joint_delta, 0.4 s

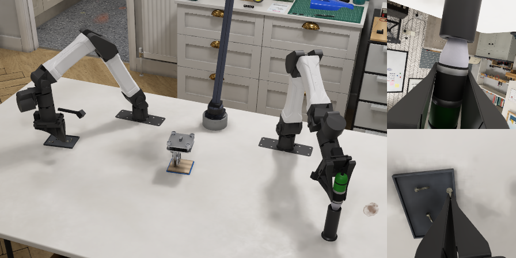R joints -38 26 93 62 85 37, 355 -476 34, 4 7 -100, 96 26 6, 2. L joints -27 6 114 -4 90 -1, 498 523 152, 80 41 -43, -45 89 1, 36. Camera 1810 527 1150, -80 -27 -53, -33 94 2

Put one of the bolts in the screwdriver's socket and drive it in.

R564467529520381547498 L499481398617500500490
